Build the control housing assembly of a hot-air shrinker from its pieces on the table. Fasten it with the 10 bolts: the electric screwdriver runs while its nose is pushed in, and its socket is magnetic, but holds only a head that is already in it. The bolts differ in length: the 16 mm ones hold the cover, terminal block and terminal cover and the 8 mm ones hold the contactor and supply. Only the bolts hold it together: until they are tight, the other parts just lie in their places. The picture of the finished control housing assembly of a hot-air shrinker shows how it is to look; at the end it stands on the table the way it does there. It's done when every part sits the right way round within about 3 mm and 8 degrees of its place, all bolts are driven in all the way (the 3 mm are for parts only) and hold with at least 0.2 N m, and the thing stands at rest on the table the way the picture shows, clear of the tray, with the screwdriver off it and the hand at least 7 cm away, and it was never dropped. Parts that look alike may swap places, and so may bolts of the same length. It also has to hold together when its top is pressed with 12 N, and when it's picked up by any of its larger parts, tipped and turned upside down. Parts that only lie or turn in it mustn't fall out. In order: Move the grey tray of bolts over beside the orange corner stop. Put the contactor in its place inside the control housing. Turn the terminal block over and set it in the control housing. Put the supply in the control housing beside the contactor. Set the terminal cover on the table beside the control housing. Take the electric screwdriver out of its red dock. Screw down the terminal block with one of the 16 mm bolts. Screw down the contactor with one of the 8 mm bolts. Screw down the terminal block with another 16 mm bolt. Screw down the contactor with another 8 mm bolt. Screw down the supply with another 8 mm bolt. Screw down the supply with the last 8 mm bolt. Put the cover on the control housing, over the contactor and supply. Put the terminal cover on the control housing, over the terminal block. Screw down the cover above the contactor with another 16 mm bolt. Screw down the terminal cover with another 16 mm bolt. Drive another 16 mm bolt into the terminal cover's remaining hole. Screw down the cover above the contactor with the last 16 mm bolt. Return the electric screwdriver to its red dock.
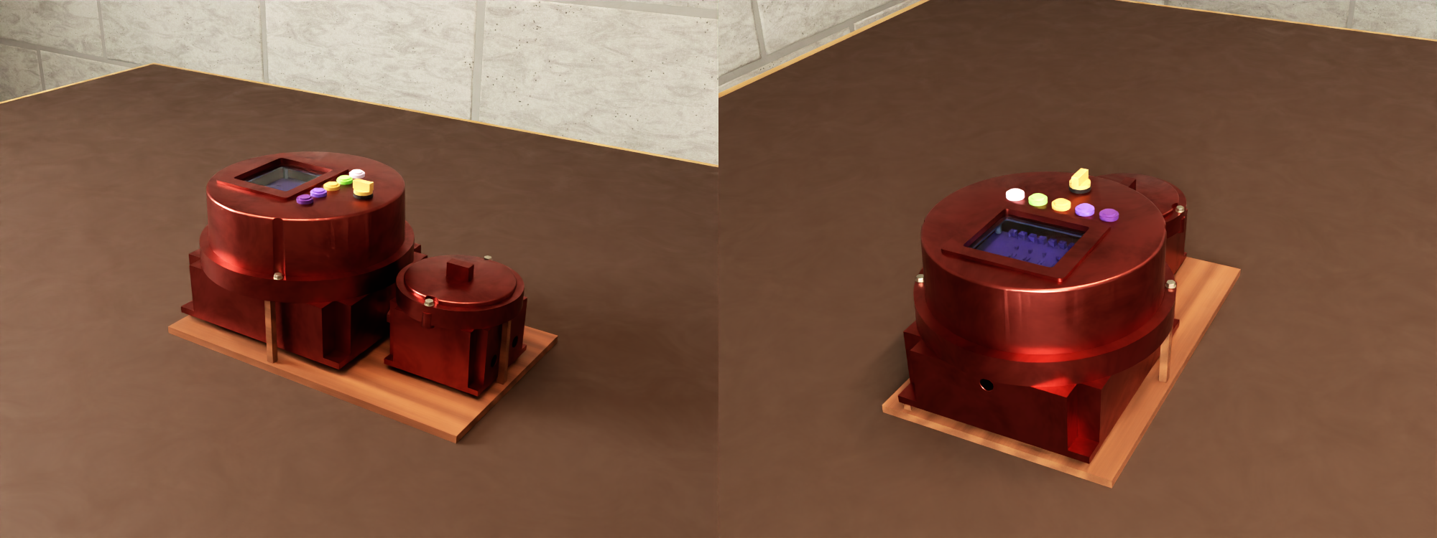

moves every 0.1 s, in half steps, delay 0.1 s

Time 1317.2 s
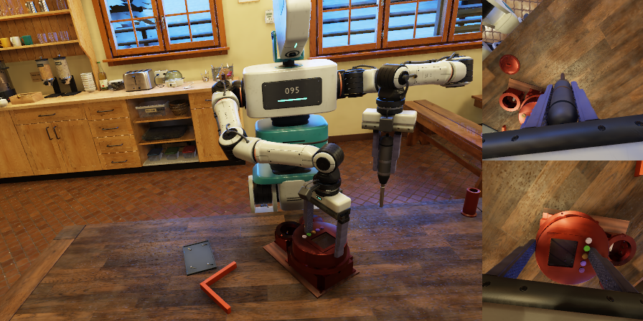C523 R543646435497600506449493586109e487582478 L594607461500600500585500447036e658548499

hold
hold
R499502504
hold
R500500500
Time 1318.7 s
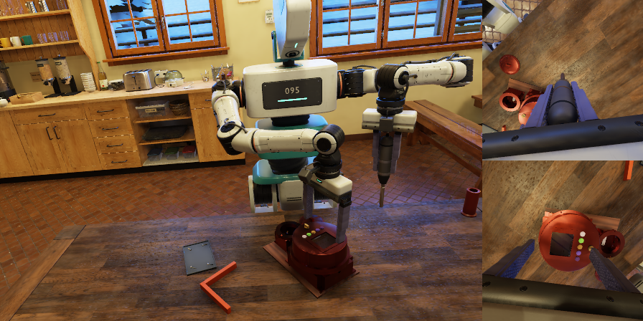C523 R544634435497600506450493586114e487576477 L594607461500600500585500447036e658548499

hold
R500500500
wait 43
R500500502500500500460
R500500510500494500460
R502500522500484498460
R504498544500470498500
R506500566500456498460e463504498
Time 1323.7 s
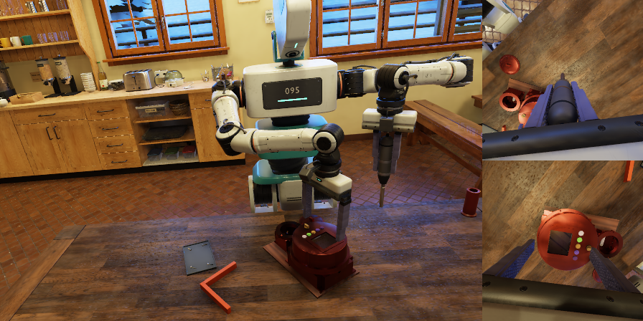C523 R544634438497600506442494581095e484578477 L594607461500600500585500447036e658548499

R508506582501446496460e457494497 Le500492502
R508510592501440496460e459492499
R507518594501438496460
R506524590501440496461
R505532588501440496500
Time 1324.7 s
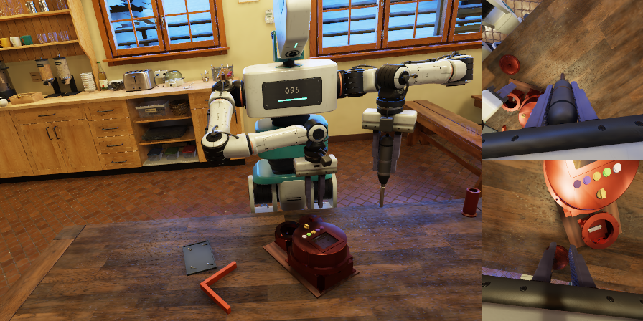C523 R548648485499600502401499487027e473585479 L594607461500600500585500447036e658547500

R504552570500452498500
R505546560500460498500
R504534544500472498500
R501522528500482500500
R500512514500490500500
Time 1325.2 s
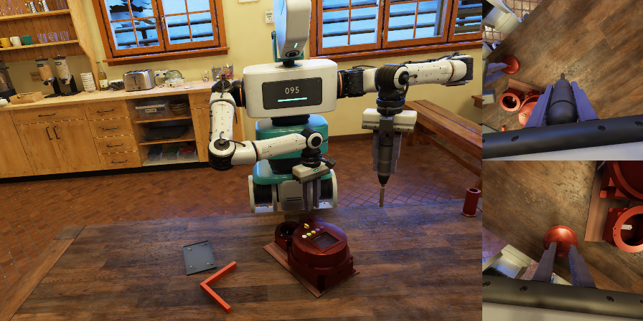C523 R549660501500600500413500451027e476591481 L594607461500600500585500447036e658547500

hold
hold
hold
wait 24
R500504500
R500510500
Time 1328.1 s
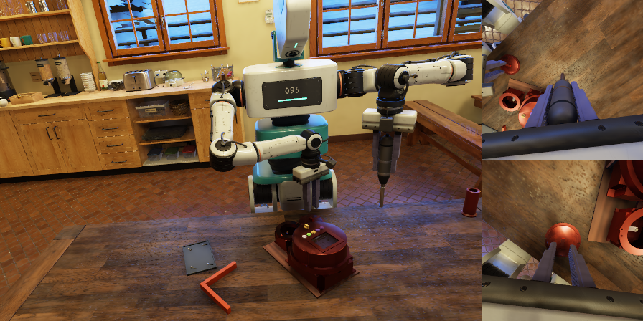C523 R549661502500600500414500449027e476591481 L594607461500600500585500447036e658547500

R500520500
R500530500
R500534500
R498536500
R498532498
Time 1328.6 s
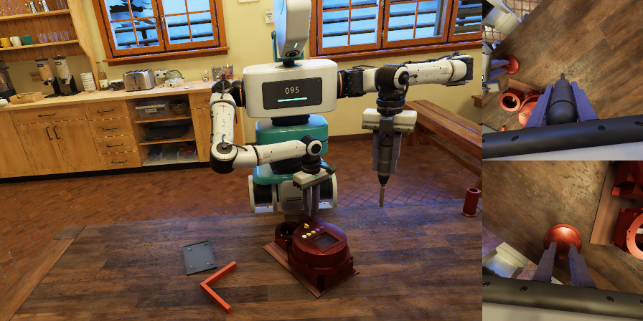C523 R549668502500600500414500449027e476594483 L594607461500600500585500447036e658547500

R500522500
R500514500
R500508500
R502504500
hold
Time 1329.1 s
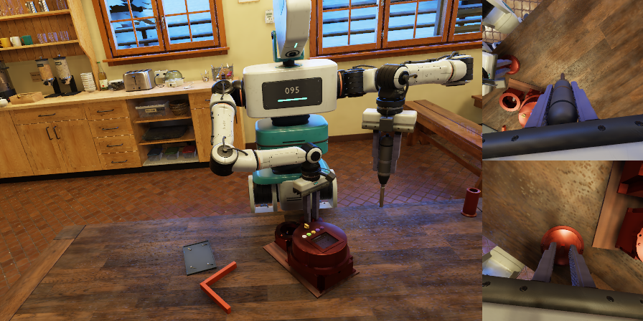C523 R549673502500600500414500449027e476596484 L594607461500600500585500447036e658547500

hold
R500500500500500500473
hold
hold
hold
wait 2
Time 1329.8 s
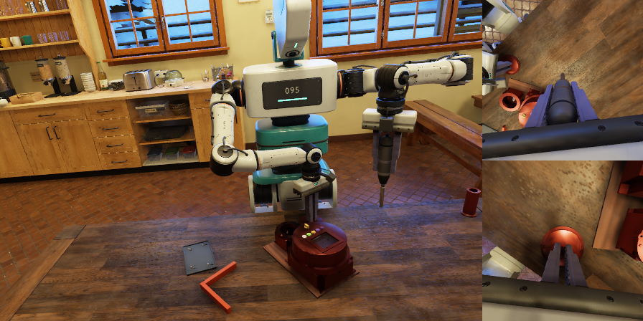C523 R549673502500600500414500449007e476596484 L594607461500600500585500447036e658547500

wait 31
R500498500
R500496502
R500490502
R500476500
R500462498
R492454491
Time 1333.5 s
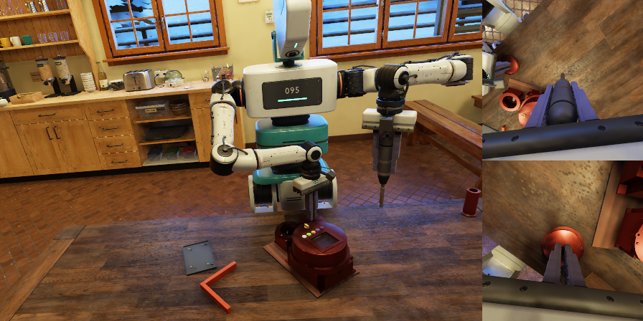C523 R549669502500600500414500449007e476594483 L594607461500600500585500447036e658547500

R484446480
R469446461
R458448445
R450450434
R445450431
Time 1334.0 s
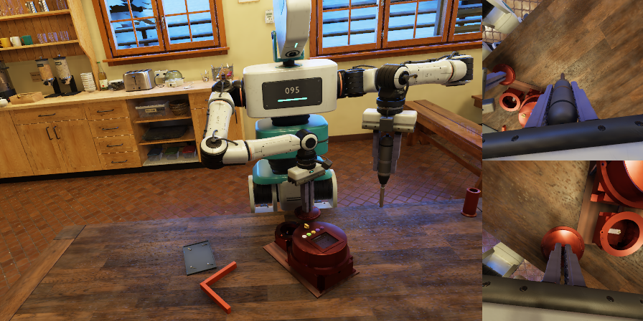C523 R541655492500600500414500449007e465584480 L594607461500600500585500447036e658547500

R445454431
R449458432
R455468439
R461482452
R474506468
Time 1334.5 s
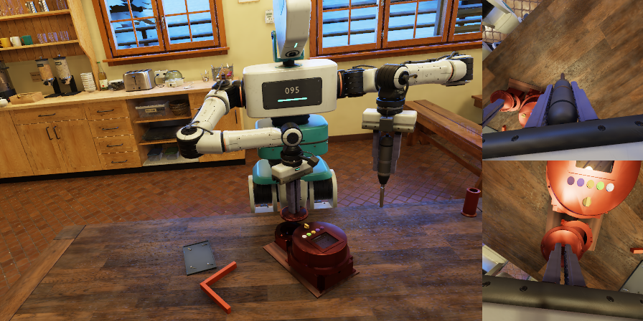C523 R527644474500600500414500449007e451576481 L594607461500600500585500447036e658547500

R487524484
R495528495
R500522500
R500514502
R500508500
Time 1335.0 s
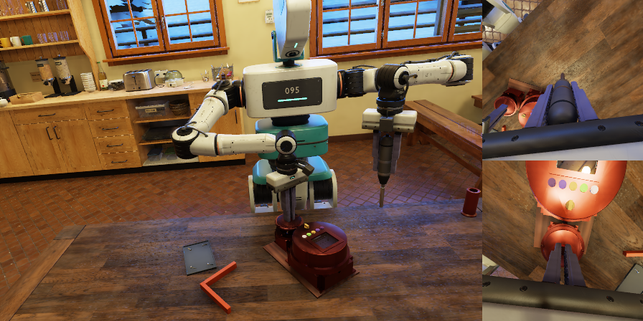C523 R525650471500600500414500449007e450579482 L594607461500600500585500447036e658547500

R500502500500502500500
hold
hold
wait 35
R500502500
R500504500
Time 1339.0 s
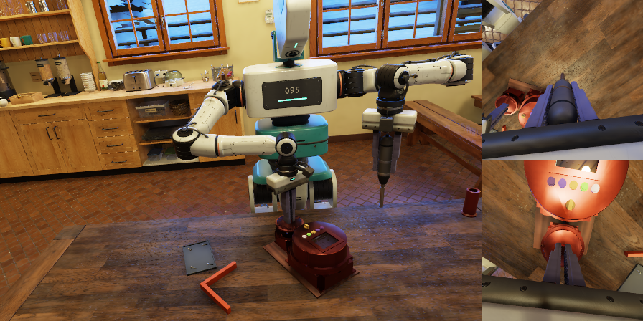C523 R525650471500600500414500450007e450579482 L594607461500600500585500447036e658547500

R500506500
R500510500
R500512500
R500512500
R500510500
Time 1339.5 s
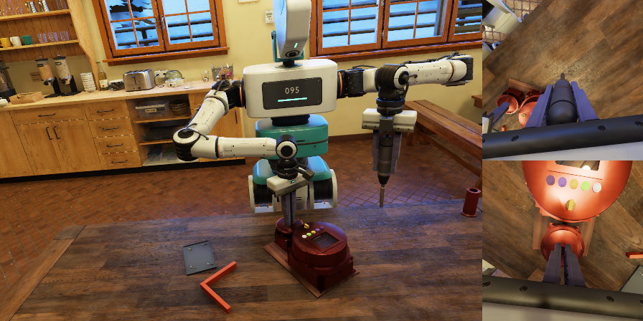C523 R525653471500600500414500450007e451580483 L594607461500600500585500447036e658547500

R500508500
R500506502
R500506502
R500508500
R500506500
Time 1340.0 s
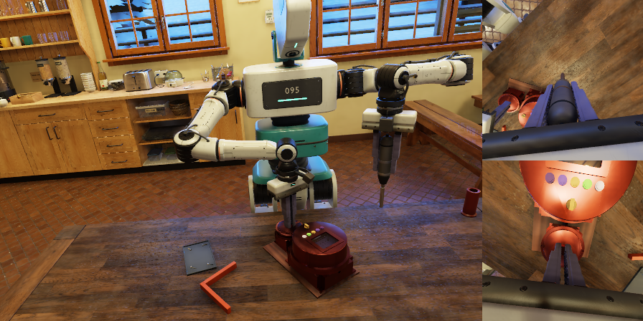C523 R525655471500600500414500450007e451582483 L594607461500600500585500447036e658547500

R500504502
hold
R498504502
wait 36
R498504500500500500515
R498504500500500500514
hold
hold
hold
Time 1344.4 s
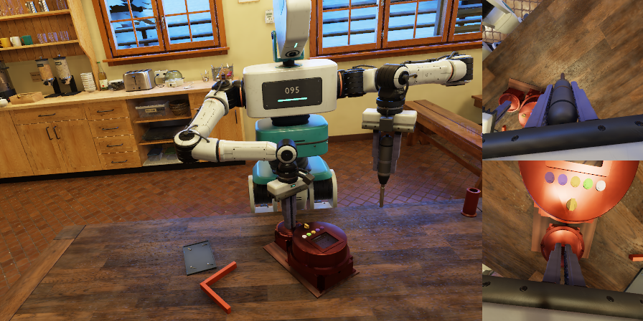C523 R525656471500600500414500450022e451582483 L594607461500600500585500447036e658547500

hold
hold
R500498500
R500494500
R500480500
R500468500
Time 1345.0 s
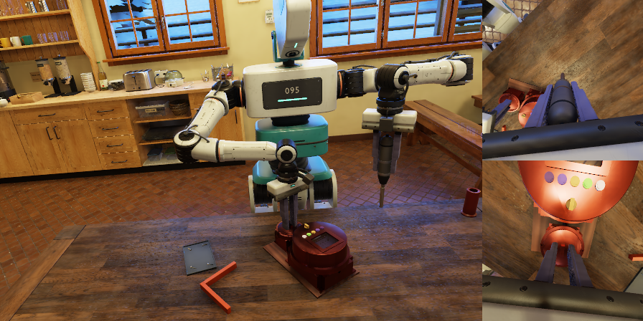C523 R525654471500600500414500450021e451581483 L594607461500600500585500447036e658547500

R500456502
R500452500e501470492
R500462500
R500474500
R500488500
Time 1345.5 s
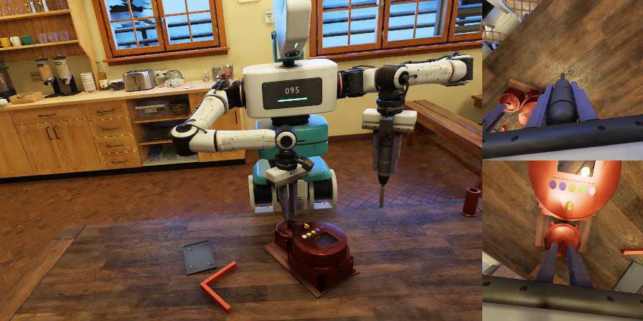C523 R525644471500600500414500450021e450575482 L594607461500600500585500447036e658547500

hold
hold
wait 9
R500498500
hold
hold
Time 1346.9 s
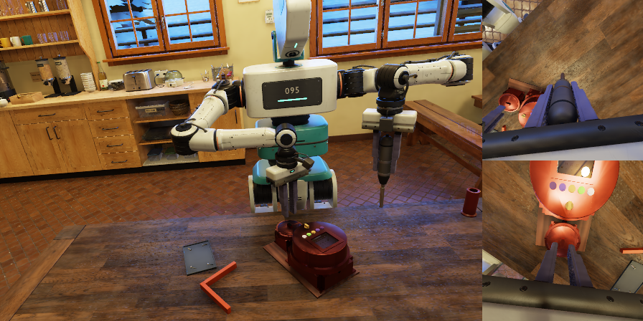C523 R525643471500600500414500450021e450575481 L594607461500600500585500447036e658547500

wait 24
R498502500500500500488
R490504502502506500500
R476508504502516498500
R450516507503532493500
R429522511507546493500
R417526513508554490500
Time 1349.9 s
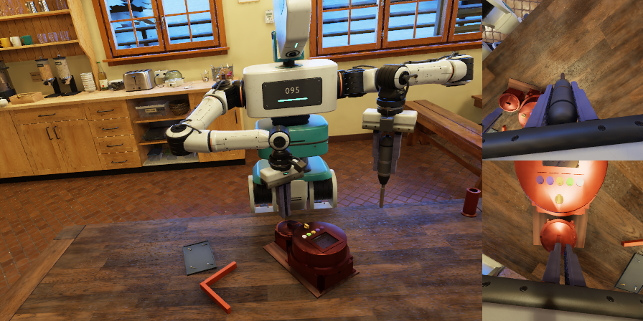C523 R517646472503600502406504466008e439577488 L594607461500600500585500447036e658547500

R411528512508556490500
R409528512511558492500
R411528514513558494500
R409528512513558494500
R406528510515560493500
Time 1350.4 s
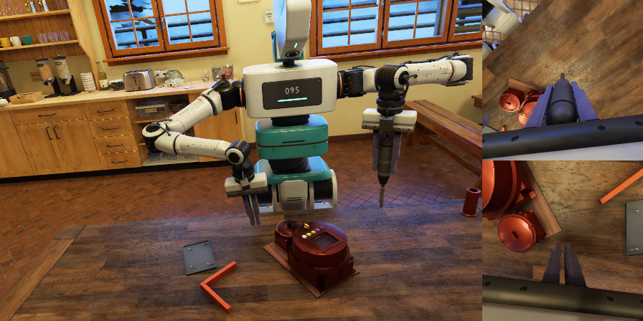C523 R492654475514599507403512521008e416578510 L594607461500600500585500447036e658547500

R409528512515558495500
R411528512515556495500
R411528512518556497500e470476560
R411526512520556497500
R417524511520554497500
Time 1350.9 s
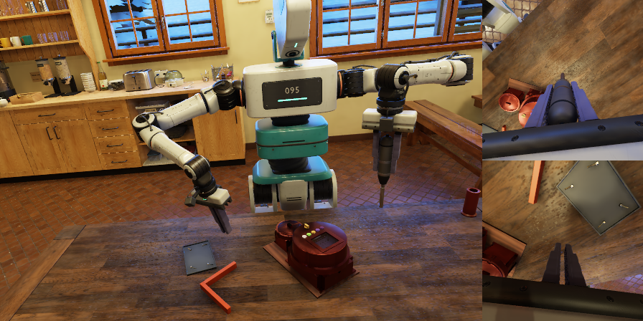C523 R467661478525596512430509571008e406573528 L594607461500600500585500447036e658547500

R425522511518548497500
R445516508512534498500
R464510504508520501500
R484504501
hold
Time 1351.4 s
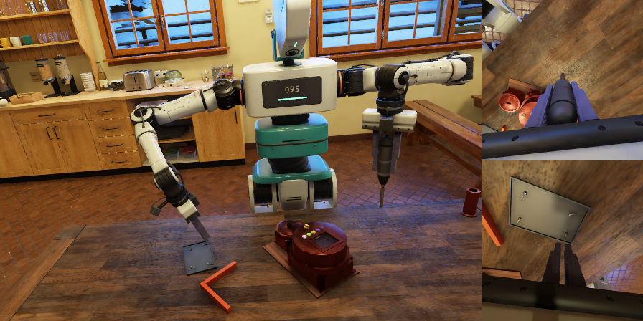C523 R451666480531594515457500591008e404571534 L594607461500600500585500447036e658547500

R500500502500500500500
hold
R500500500
hold
hold
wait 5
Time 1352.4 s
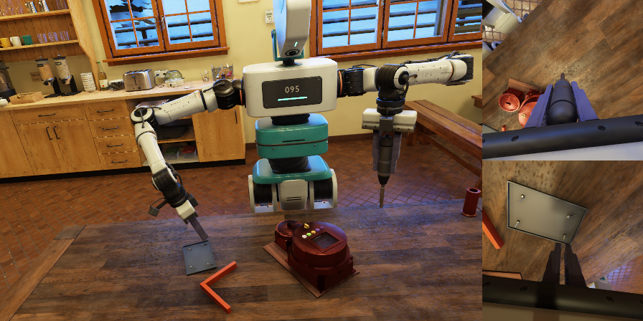C523 R451666480531594515457500591008e404571534 L594607461500600500585500447036e658547500

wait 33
R500506500
R502514502
R502522502
R502526502
R502524502
R502520502
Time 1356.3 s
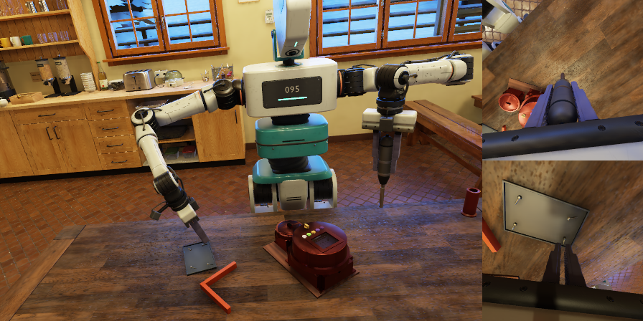C523 R452671481531594515457500590008e405574532 L594607461500600500585500447036e658547500

R502514502
R500510502
R500506500
R500504500
hold
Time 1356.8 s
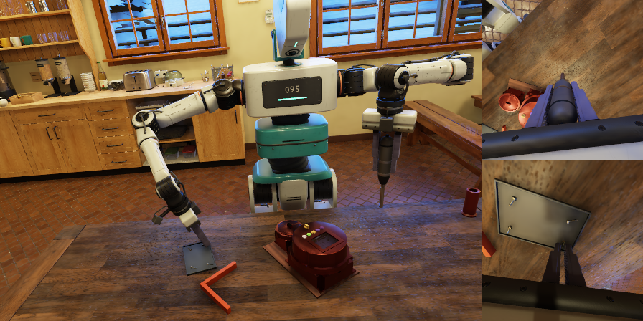C523 R452674481531594515457500590008e405575532 L594607461500600500585500447036e658547500

R500502500500500500492
hold
hold
hold
hold
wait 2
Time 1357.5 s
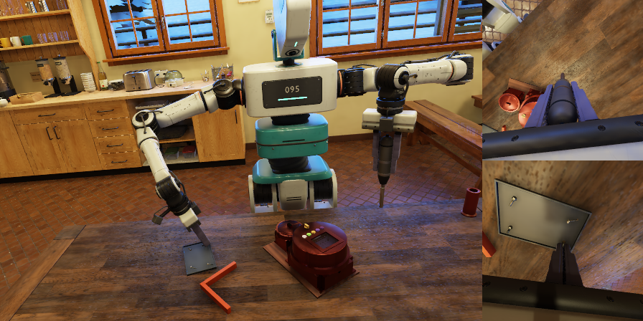C523 R452674481531594515457500590002e405575532 L594607461500600500585500447036e658547500

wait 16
R500500500 L493494505
R500494500 L482492511
R498482498 L463484521
R497470496498498500500 L446476530
R509460496493490495500 L434470540
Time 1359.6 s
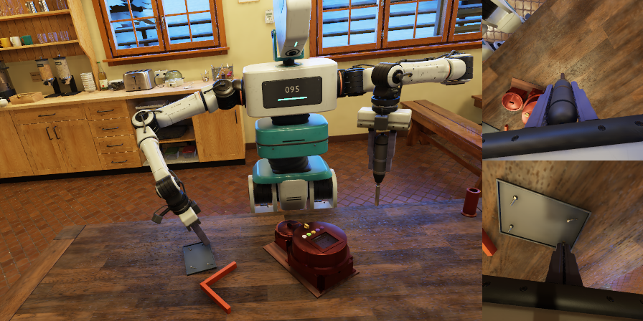C523 R452671481531594514457500590002e405573533 L588605464500600500585500447036e655545496

R530452497488480490500 L426468543
R555450498481468485500 L426470543
R575454499476458480500 L432474540
R587458501471454477500 L448486529
R596460501468454477500 L463500519
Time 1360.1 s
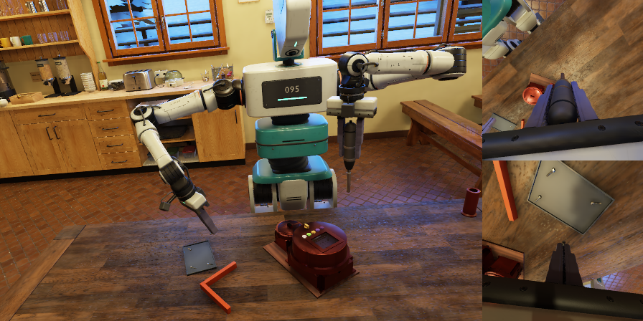C523 R466659480540591509435521573002e404571535 L569597475500600499584499447036e642538487

R598464501466454478500 L480512512
R597466499464452478500 L493516505
R597468499460452481500 L498510500
R598470501458454481500e506510479 L500504498
R600470501456456481500 Le501496504
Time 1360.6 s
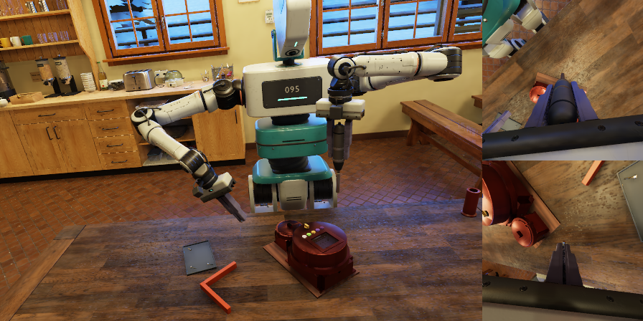C523 R493649480555584499419553525002e405573532 L565600477500600500585500447036e640540486

R603470498454456484500
R601476498451456484500
R599480499451458484500
R600482501449460487500
R600484501447462489500
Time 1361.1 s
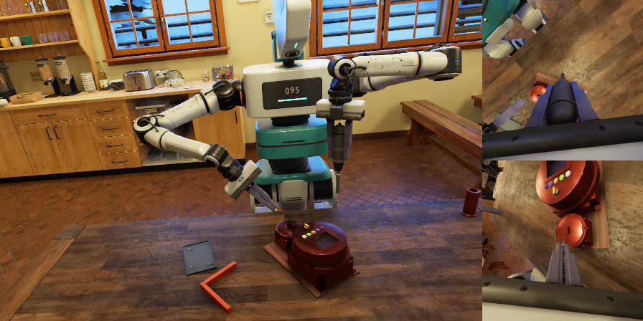C523 R521642480569572489430562465002e411581522 L565601477500600500585500447036e640539486

R602486500445464489500
R601490498443466490500
R601494498440466492500
R602496500438468495500e559560467
R594500502442472494500
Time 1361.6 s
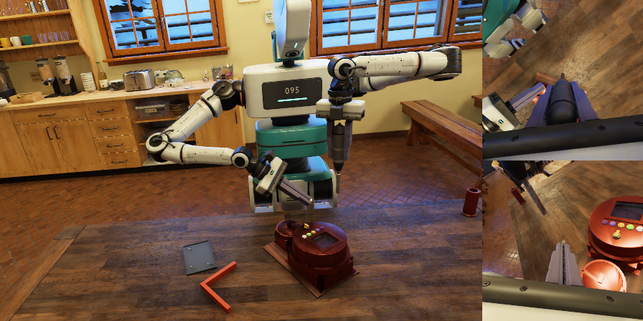C523 R549639480579557480455533417002e424597511 L565601477500600500585500447036e640539486

R583502499448478495500
R559504500463484496500
R536502500477490498500 L500498500
R516504499490496500500
hold
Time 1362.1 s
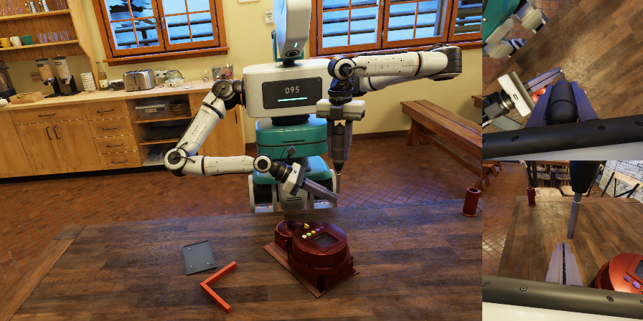C523 R566639480585546475471501404002e435606509 L565601477500600500585500447036e640539486

hold
R498500500
hold
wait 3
R500500500498500500500
hold
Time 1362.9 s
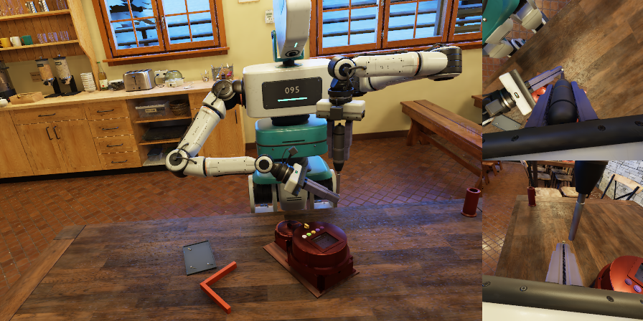C523 R566640480585546474471500404002e435607509 L565601477500600500585500447036e640539486

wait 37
L500498502
L503502506500498500500
L508506511
L508508511500498500500
L508508509500496500500
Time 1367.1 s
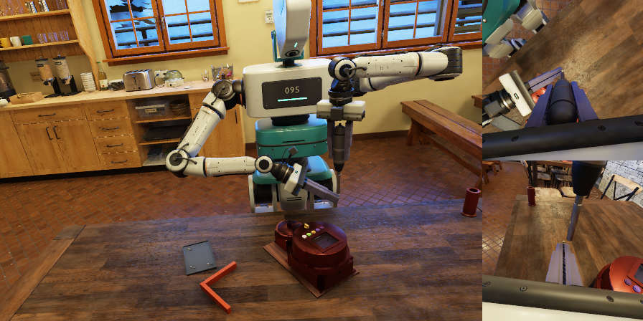C523 R566640480585546474471500404002e435607509 L567602479500600500585500447036e642539487

L505506507
R498498500 L503504504500496500500
L500502502500494500500
L500502500
L500502500500498500500
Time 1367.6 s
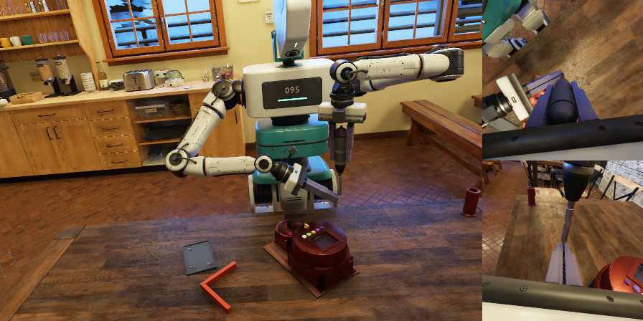C523 R566639480585546474471500404002e435607509 L567604480500600500587500451036e642540487

L500502500500496500500
R502498500 L498502500500486500500
L498502500500482500500
L500500500500502500500
L500500500500522500500
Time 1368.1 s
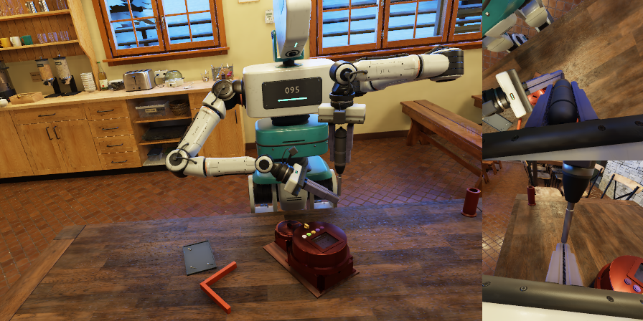C523 R566640480585546474471500404002e435607509 L567605480500600499591500458036e642540487

L500500500500528500500
L500500500500522500500
L500500500500500500500
L500500500500480500500
L500500500500476500500
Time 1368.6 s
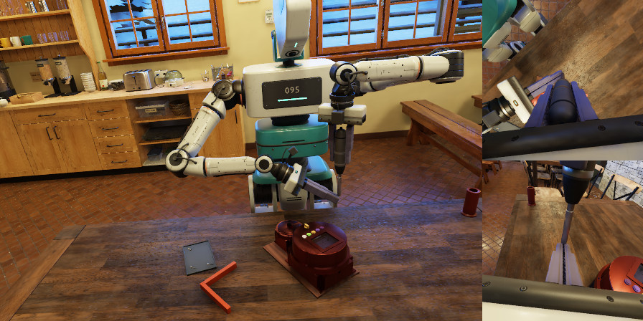C523 R566640480585546474471500404002e435607509 L567605480500600500585500448036e642541487

L500500500500482500500
L500500500500498500500
L500500502500510500500
L500498502500510500500
hold
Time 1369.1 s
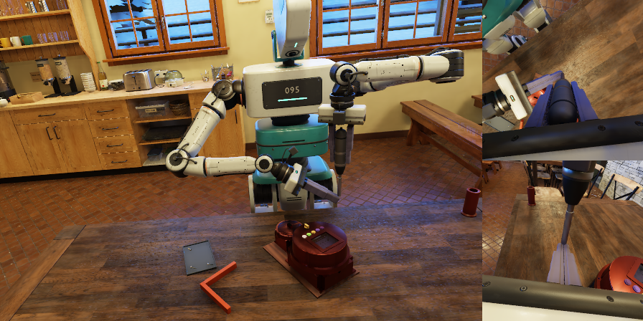C523 R566640480585546474471500404001e435607509 L567605480500600499588500452036e642541487

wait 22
R500500500500500500514
R500500500500500500507
hold
L500498500
hold
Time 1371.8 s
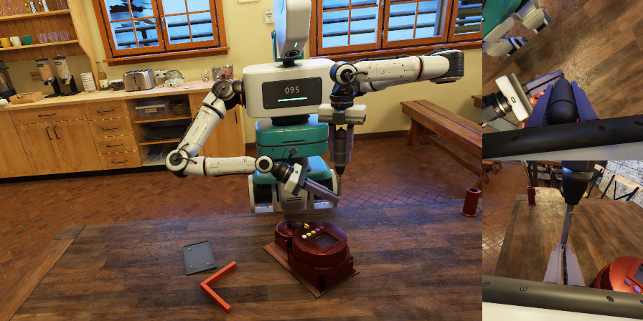C523 R566640480585546474471500404007e435607509 L567605480500600500587500452036e642541487

hold
R496500503
R491500504e492504514
R481500505
R471500507e476498525
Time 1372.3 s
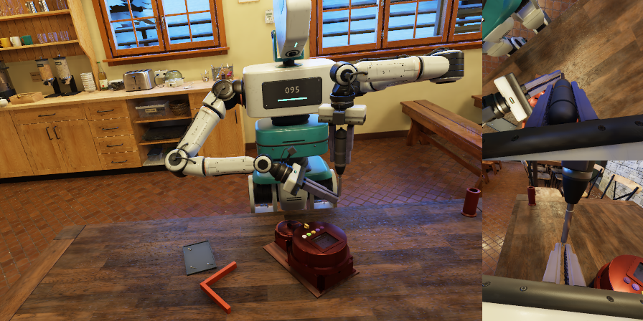C523 R564639481585546474471500404007e433607511 L567605480500600500587500452036e642541487

R471500507 L500498500e500494502
R479500508
R487500504
hold
hold
